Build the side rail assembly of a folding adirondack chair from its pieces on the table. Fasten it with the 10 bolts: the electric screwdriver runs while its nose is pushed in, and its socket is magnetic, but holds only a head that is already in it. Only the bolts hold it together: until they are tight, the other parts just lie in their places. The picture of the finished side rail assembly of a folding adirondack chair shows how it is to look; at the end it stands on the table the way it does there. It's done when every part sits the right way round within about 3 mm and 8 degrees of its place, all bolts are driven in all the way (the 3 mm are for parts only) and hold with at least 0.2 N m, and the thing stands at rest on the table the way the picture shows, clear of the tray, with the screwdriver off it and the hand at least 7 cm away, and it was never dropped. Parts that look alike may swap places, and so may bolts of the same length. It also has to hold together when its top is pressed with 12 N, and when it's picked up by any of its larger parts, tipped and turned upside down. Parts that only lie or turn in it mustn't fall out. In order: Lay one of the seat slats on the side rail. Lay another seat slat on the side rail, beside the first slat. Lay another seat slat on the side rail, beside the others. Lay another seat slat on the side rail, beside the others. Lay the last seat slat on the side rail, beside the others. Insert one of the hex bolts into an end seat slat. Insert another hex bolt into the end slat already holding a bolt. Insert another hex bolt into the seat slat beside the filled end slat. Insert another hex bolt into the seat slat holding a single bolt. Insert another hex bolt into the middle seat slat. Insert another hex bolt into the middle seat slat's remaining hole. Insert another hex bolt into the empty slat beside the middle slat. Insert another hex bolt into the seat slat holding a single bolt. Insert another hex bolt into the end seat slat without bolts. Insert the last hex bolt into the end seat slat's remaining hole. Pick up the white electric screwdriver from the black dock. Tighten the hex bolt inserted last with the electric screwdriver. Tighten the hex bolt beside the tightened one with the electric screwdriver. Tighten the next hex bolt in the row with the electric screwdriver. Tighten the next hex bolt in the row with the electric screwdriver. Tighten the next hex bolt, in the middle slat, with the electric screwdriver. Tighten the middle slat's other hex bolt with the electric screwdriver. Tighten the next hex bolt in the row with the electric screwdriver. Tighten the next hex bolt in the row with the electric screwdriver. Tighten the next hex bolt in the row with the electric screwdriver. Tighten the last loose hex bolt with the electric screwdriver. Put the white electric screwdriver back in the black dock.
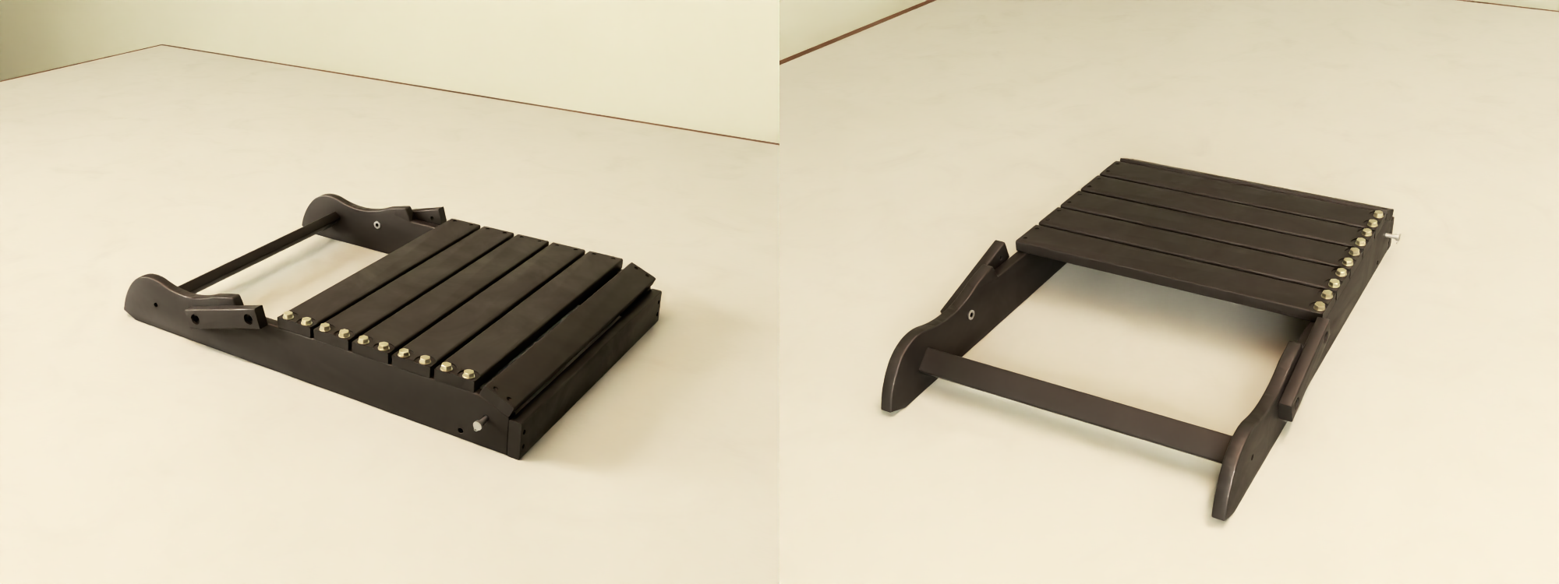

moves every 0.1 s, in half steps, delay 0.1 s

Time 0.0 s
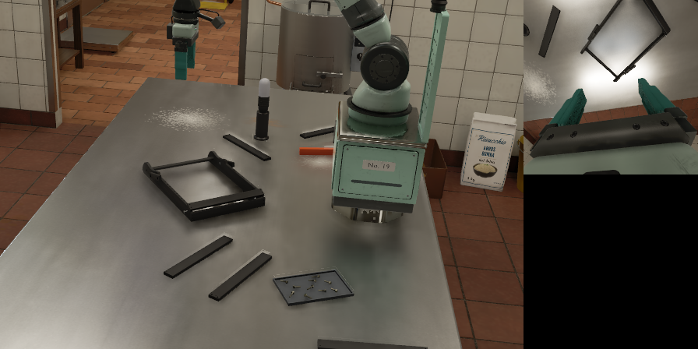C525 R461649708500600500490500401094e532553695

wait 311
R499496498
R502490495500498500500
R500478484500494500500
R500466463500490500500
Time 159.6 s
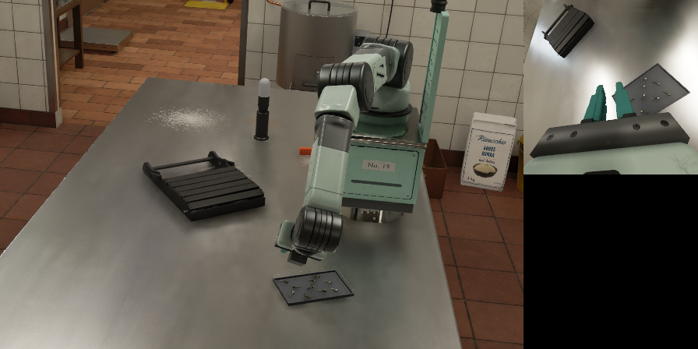C525 R534701577481561577597523506020e556620599

R588532473520436479500
R579538478521440484500
R567542485520450486500
R561546491517458490500
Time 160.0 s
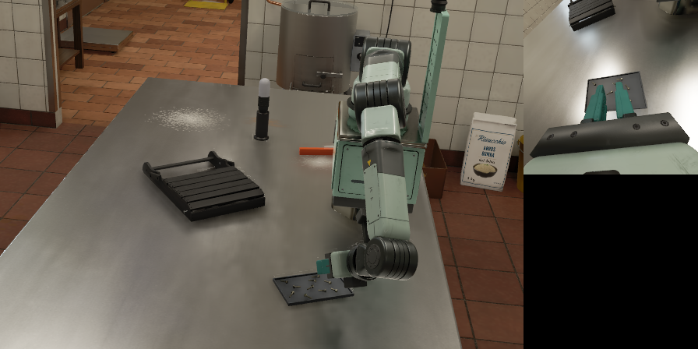C525 R551708572456554572587506549020e572627595

R538540494510474494500
R523530496507486496500
R508516498
hold
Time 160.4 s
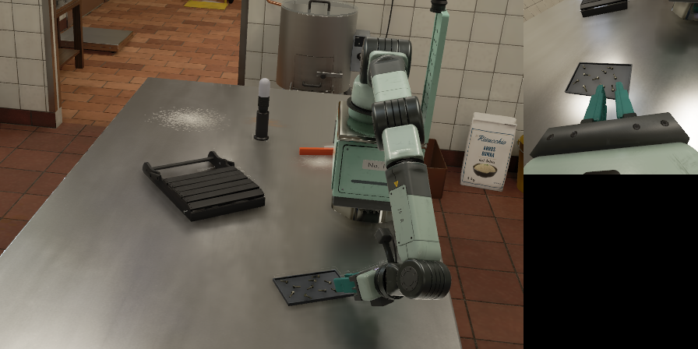C525 R557714571448551569580500560020e578633595

R500500500
hold
hold
hold
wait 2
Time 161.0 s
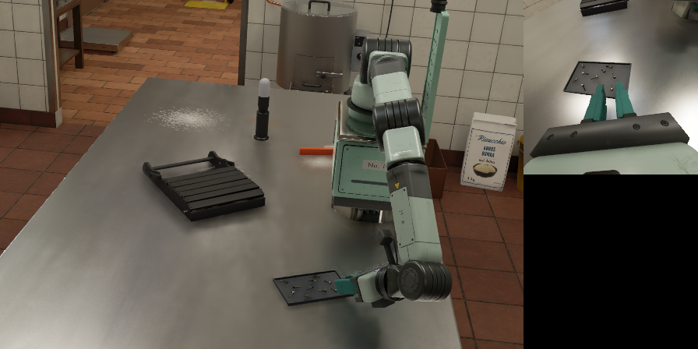C525 R557715571449551569580500560020e579634595

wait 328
R498500501500498500493
R496504505
R493508511500496500500
R487512517500494500500
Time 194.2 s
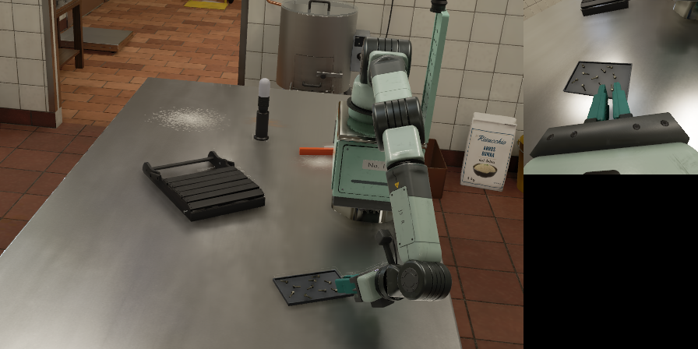C525 R556715572448551568579500561013e579634595

R484514516500494500500
R486514515500496500500e485496502
R491510512
R495508507500498500500
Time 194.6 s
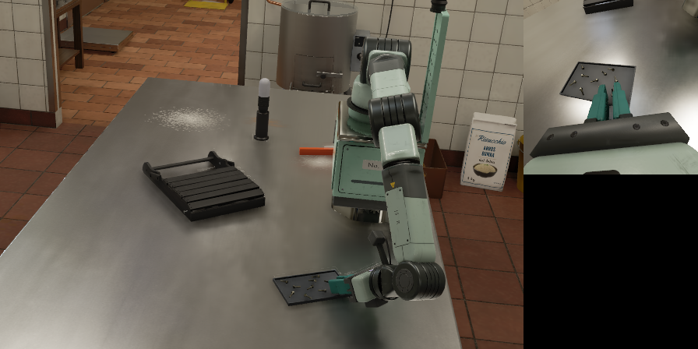C525 R553718575445551566577500564013e576632595

hold
R498504501
R498504501
R500504500
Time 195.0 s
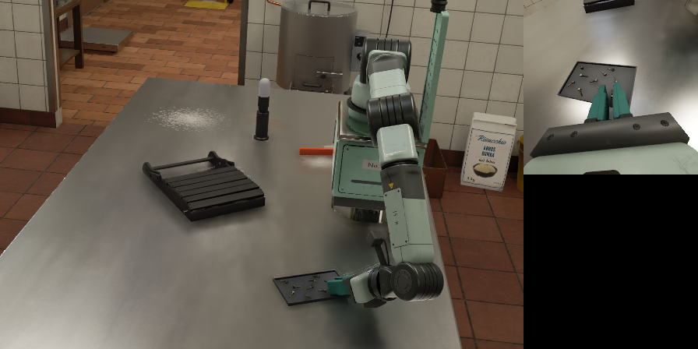C525 R553719576445551566577500564013e576632595

hold
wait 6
R501502502500500500496
hold
R500502500500500500496
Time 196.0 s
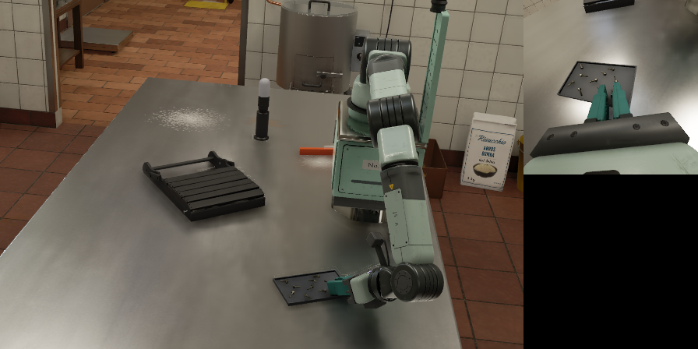C525 R553719576445551566577500564013e576632595

R500502500500500500504
R500502500500500500504
R500502500499500498504
hold
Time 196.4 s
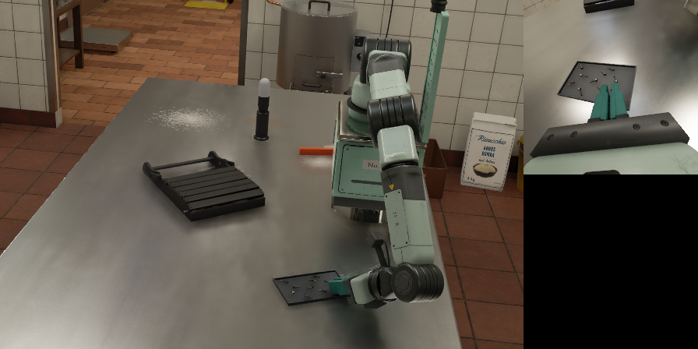C525 R553719576445551566577500564007e576632595

hold
hold
R501500502
R501496502
R500492500
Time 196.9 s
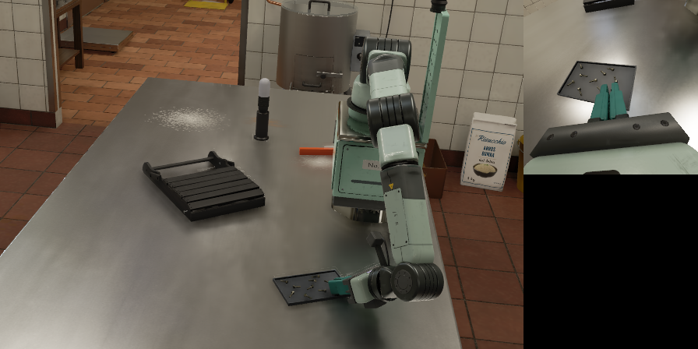C525 R553719576445552566577500564007e576631595

R499492498
hold
R500498500
hold
hold
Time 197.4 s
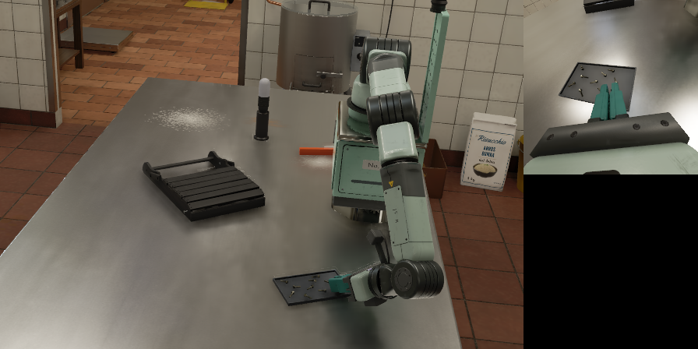C525 R553718576445552566577500564007e575630595

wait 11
R498492501498502501500
R492482502497504502500
R479468503491512505500
R465456504486520508500
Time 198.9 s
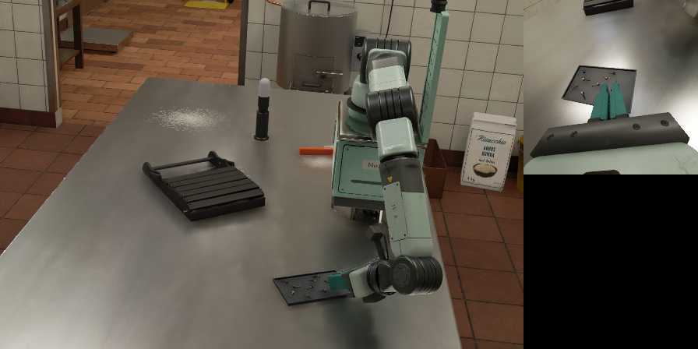C525 R552715576446552566578502563007e575628595

R443450509480530514500
R426448515475538517500
R413454521472544520500
R411464525472546523500
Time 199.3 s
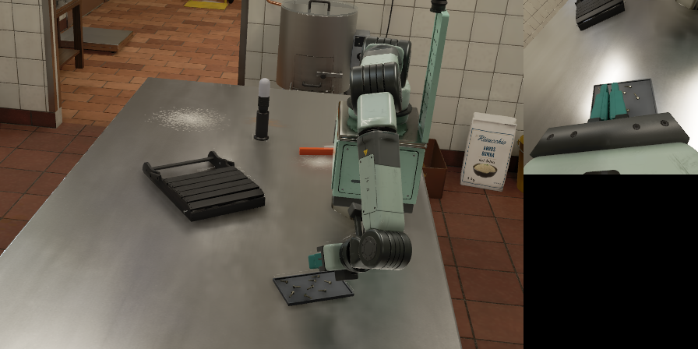C525 R537704579457558569590522537007e562614598

R412472531471550526500
R414474535471552526500
R417478540472552527500
R417482545474552526500
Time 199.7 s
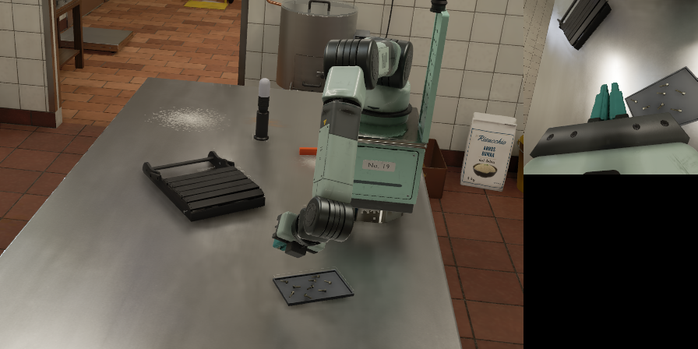C525 R521699586470565570591540502007e553607603

R415484548475554528500
R416484550476556527500
R417484556477558529500
R419484560478558531500
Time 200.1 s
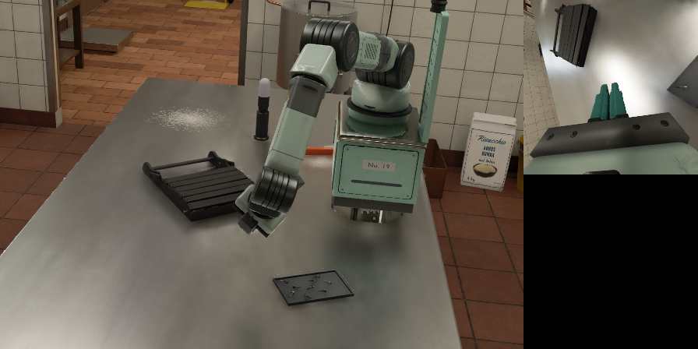C525 R504696596483572567574554460007e542599610

R424488564480558530500
R427492562480558530500
R427494566480558530500e455476546
R433494568482558529500
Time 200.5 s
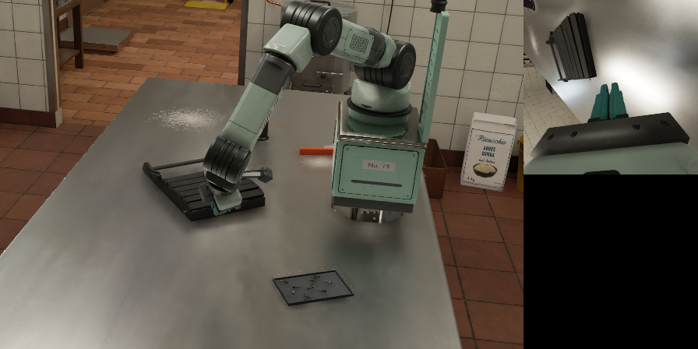C525 R488694609493579561536559428007e533593619

R431496573485562529500
R436498570485562529500
R441500575487560530500
R445498577487560530500
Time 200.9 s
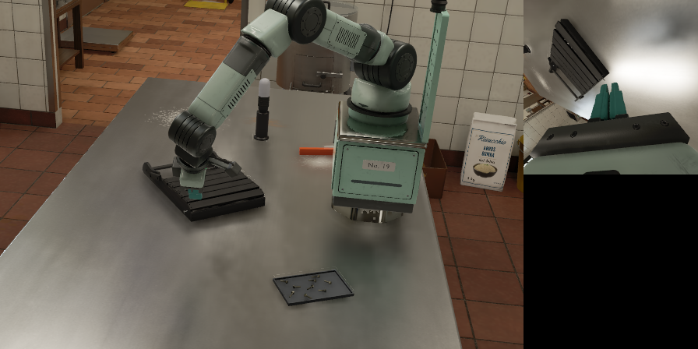C525 R473693627502586552482551416007e523589630

R449498580487562530500
R451500583487562530500
R452502589489564529500
R454506593489564529500
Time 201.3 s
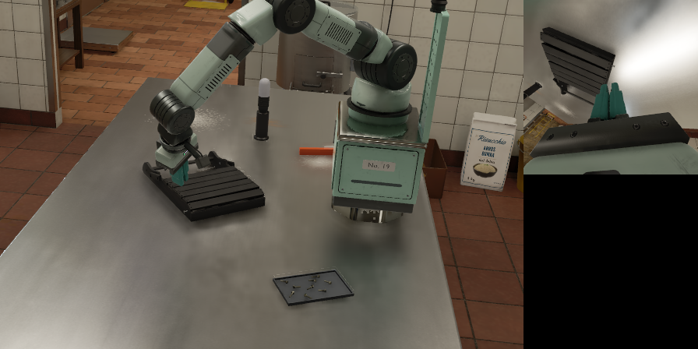C525 R463693644504590543437535431007e518586639

R462512591491562528500
R465516593491564528500
R469522596491562528500
R471530595491558526500
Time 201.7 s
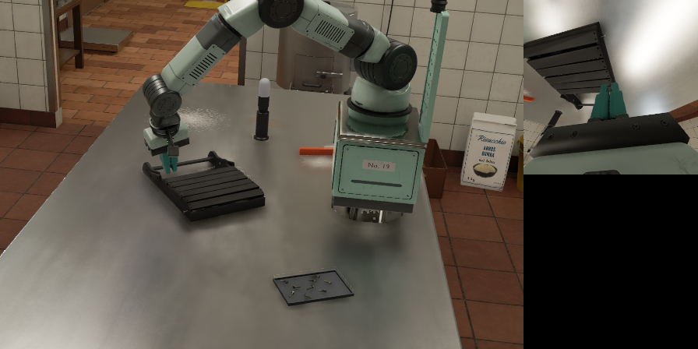C525 R456696664503594535407516466007e513585648

R476536587494552522500
R482540570495544519500
R490536543496528514500
R496528521498516508500
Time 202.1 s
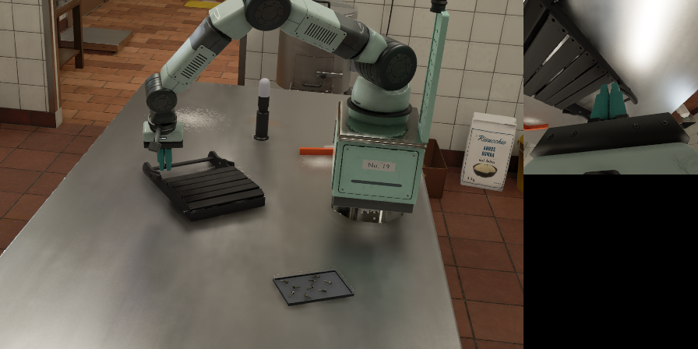C525 R452704678501595531400503495007e509589653

R499516510
R500506504501502502500
hold
hold
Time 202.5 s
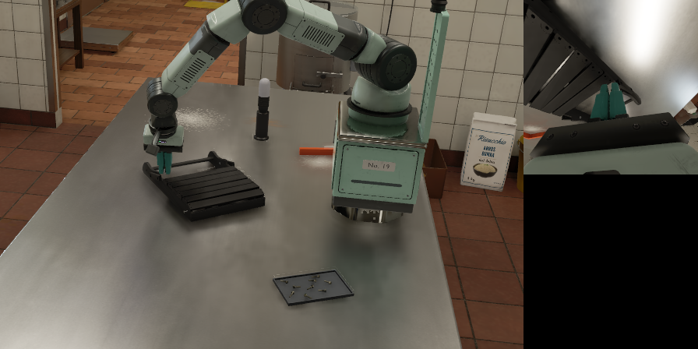C525 R452706680500595530400500499007e507591654

hold
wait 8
R501504497
R502508495
R502512492
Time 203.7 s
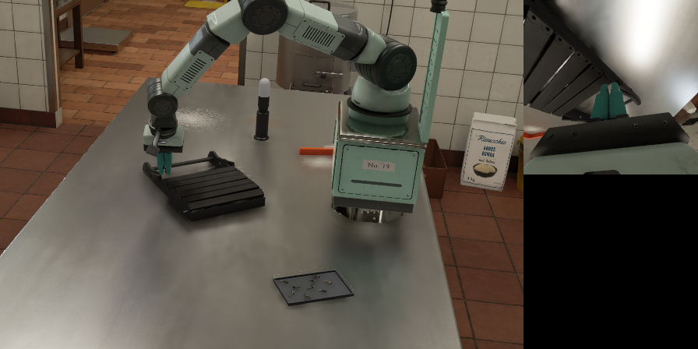C525 R452707679500595531400500499007e507591654

R501514490
R500514491
R500510496
R499506498
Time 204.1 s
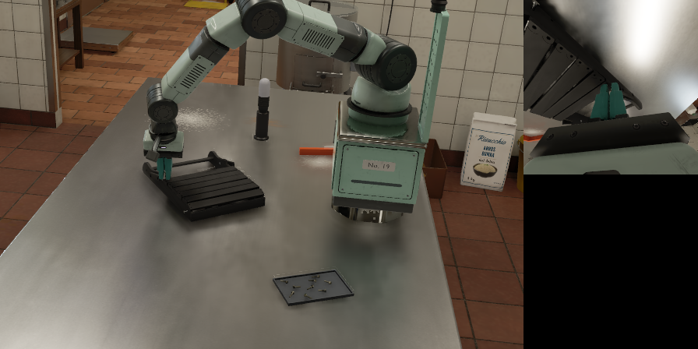C525 R452709678500595531400500499007e507593652

R498504501
R498502501
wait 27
R500502500
R500504500
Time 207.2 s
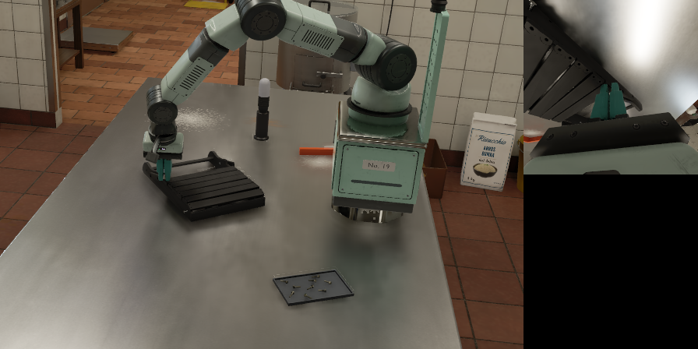C525 R452710678500595531400500499007e506594652

R500508500
hold
hold
hold
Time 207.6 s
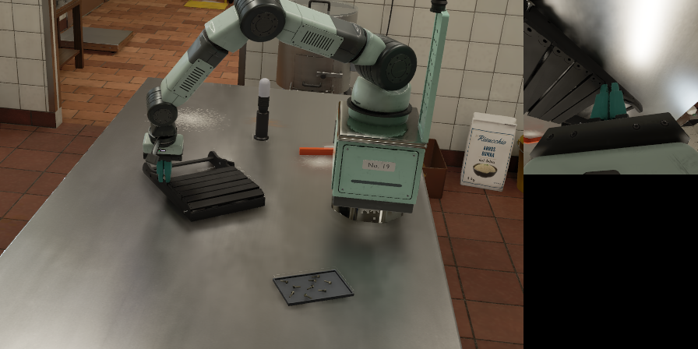C525 R452711678500595531400500499007e506595652

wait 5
R500502500500500500514
R500502500500500500505
hold
hold
R500500500500500500495
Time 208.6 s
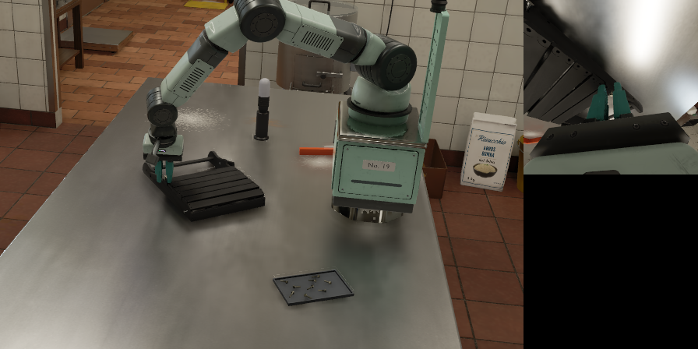C525 R452711678500595531400500499020e506595652

hold
hold
R500500500500500500496
hold
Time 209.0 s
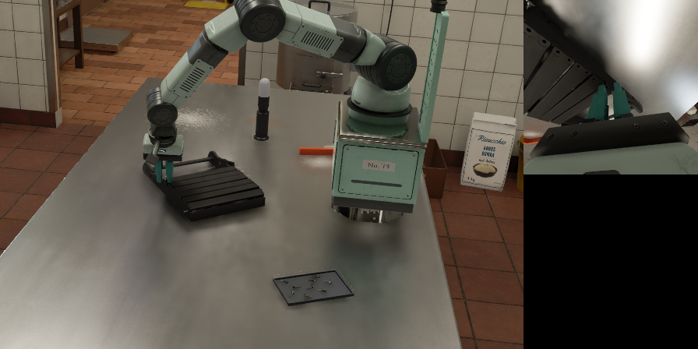C525 R452711678500595530400500499015e506595652

hold
hold
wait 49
R501498502
R501494502
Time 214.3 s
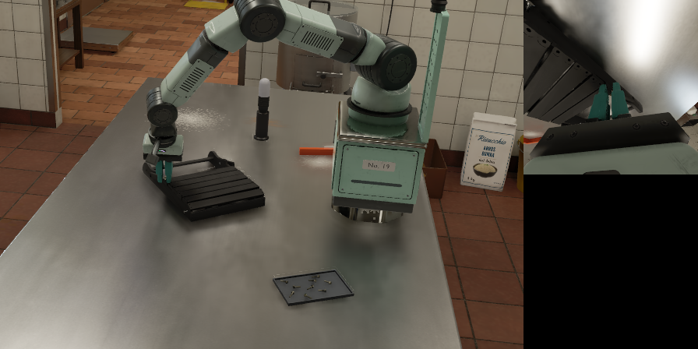C525 R452711678500595530400500499011e506595652

R501482497500498500500
R499470489499496498500
R502456476501488493500
R510446460503476489500
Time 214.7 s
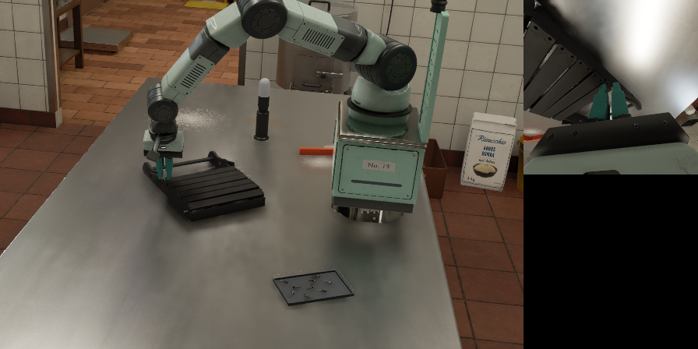C525 R452707676500595530400501497011e508591652

R517448440503462485500
R524454424503448477509
R529468413505440472500e521484477
R531478409507436471500
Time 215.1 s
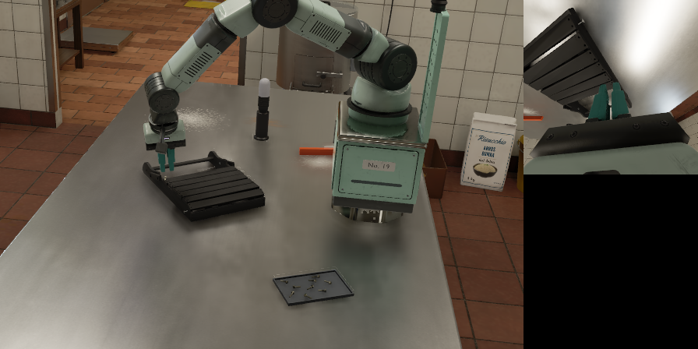C525 R455698666502595532404512473011e512586649

R537488408509436472500
R544488406509434472500
R546490407508434470500
R545490413510434469500
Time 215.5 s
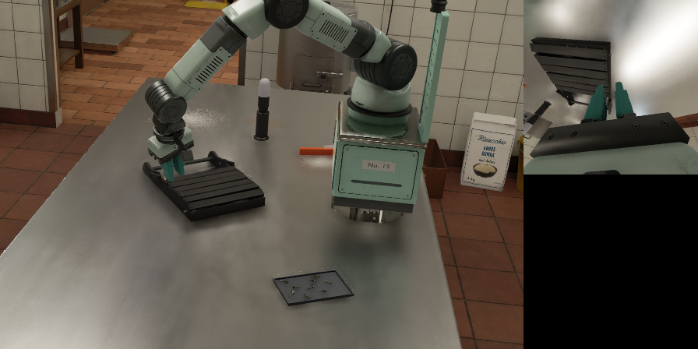C525 R463694646505592539431531435020e517585641

R547492421511436471500
R555494418511434471500
R560496423514436472500
R566498421515434471500
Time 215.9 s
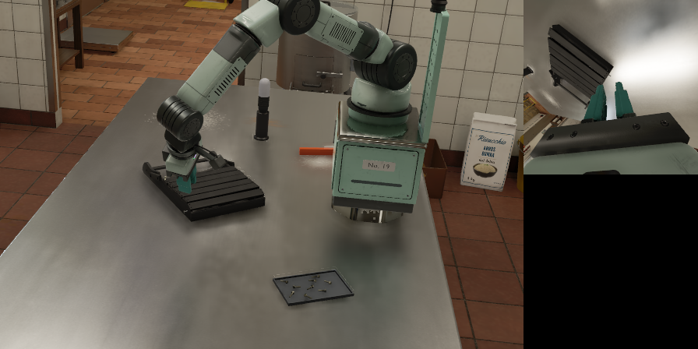C525 R472692629503588548476547415020e522587633

R566500426514436472500
R566504426515436471500
R567506432516436472500
R570508437518438471500
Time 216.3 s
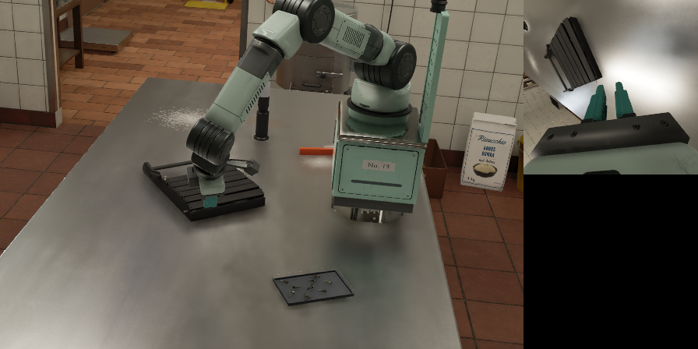C525 R486692613496582557528556422020e530590624

R572510441519438473500
R577512441521436472500
R581512447522438474500
R586514453524438473500
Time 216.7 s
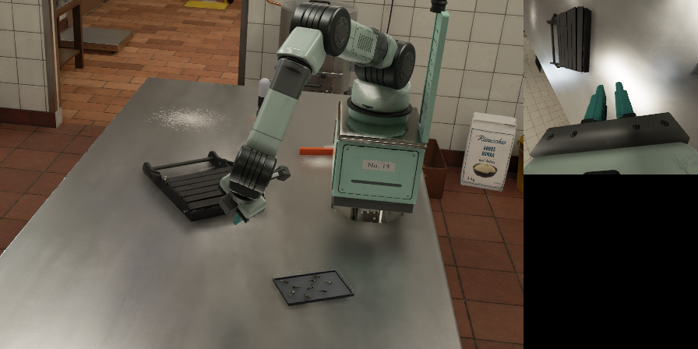C525 R503694598483575564573553457020e541595613

R590514456526438474500
R591516458527440475500
R594520458528440477500
R591522462528442477500
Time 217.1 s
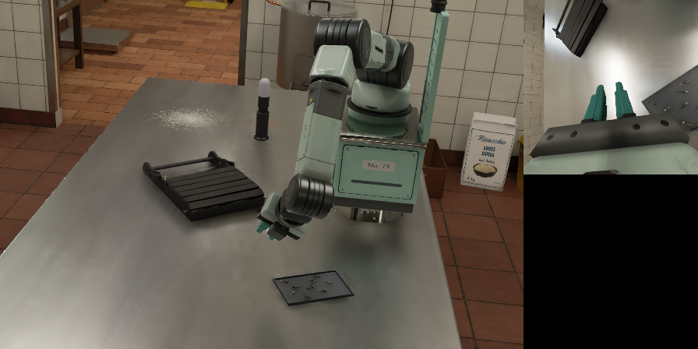C525 R519697590469568566590543498020e550598606

R588524469529444479500
R590526472532442480500e560540473
R587532476533444481500
R586538481532448484500
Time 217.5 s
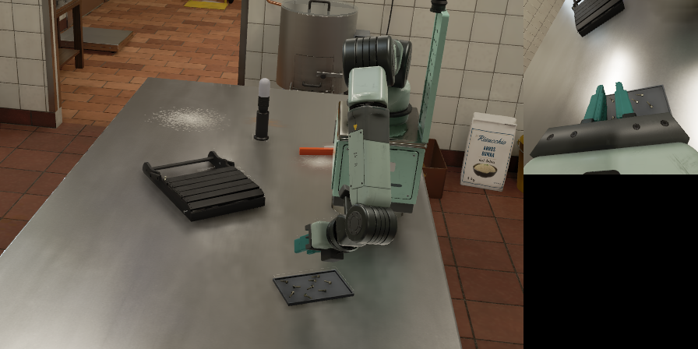C525 R537701582452560564587524543020e563606600

R574546488530456488500
R558548493525466491500
R536542498516478496500
R518532499508488498500
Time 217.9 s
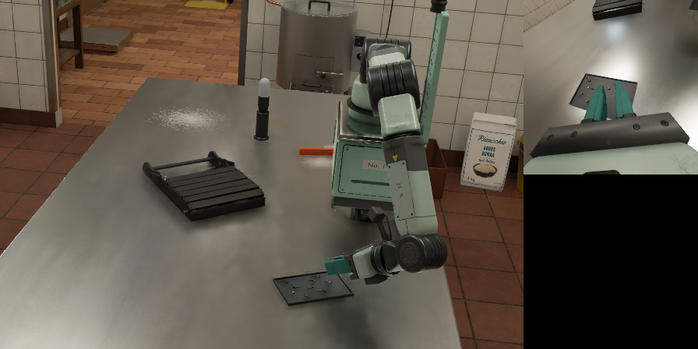C525 R553710579438553558570504572020e575617595

R505518502503494498500
hold
hold
hold
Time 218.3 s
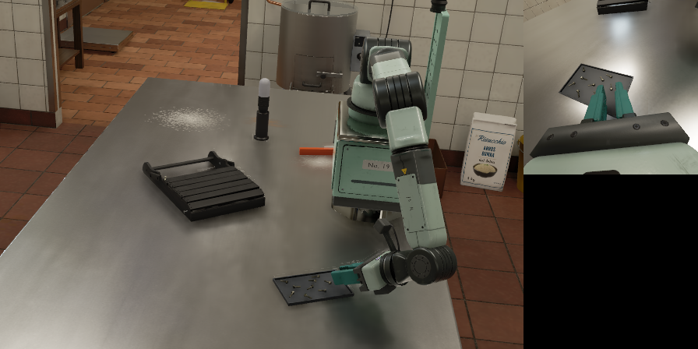C525 R555715579435551556565500576020e577621595

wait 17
R500500500500500500495
R497502502
R493506504
R487510510500502500504
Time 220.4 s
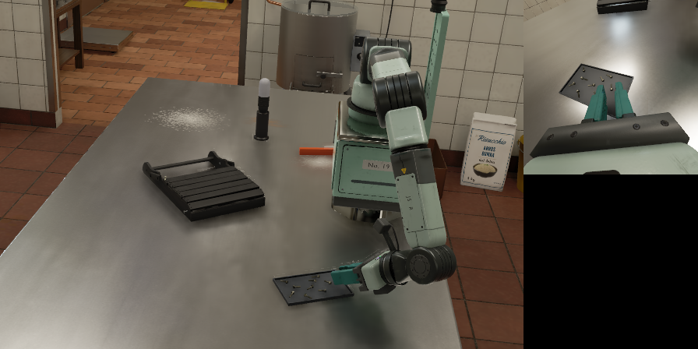C525 R555715579435551556565500576015e577621595

R483512514
R483514514500502500500
R486514512500502500500
R492510509
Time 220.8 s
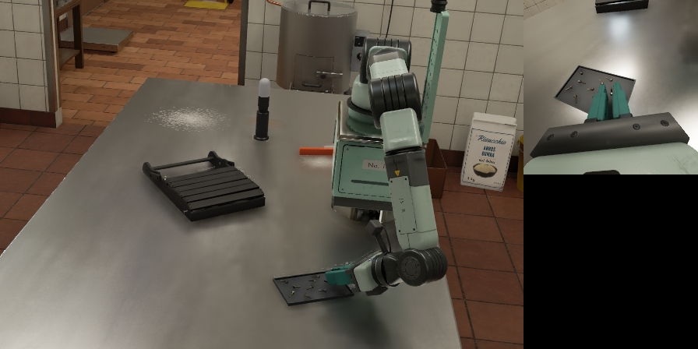C525 R551718582436551557566500575013e575622595

R494504506
R498502501
R500502500
R500504500
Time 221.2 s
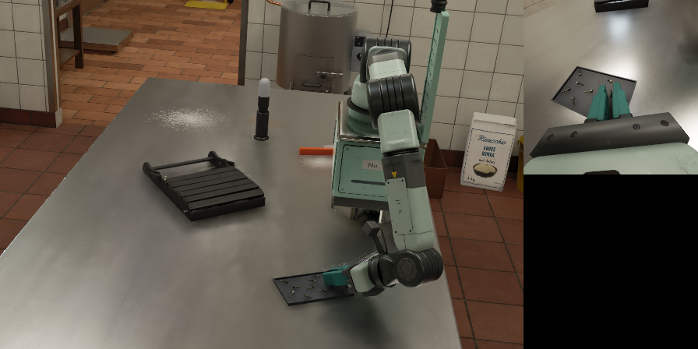C525 R551719583436551557567500575013e574622595

hold
R499502498
hold
hold
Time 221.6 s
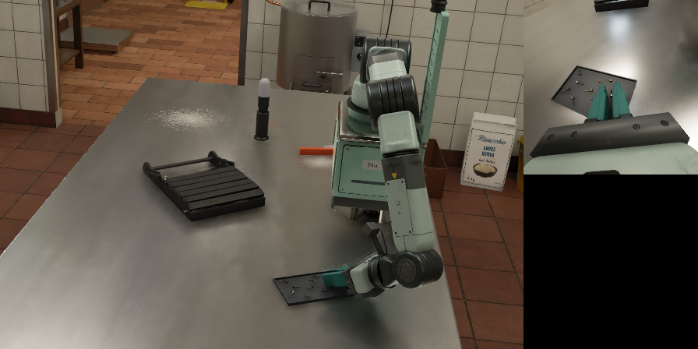C525 R551719583436551557567500575013e574623595

hold
hold
hold
R500502500500500500496
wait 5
R500502500500500500497
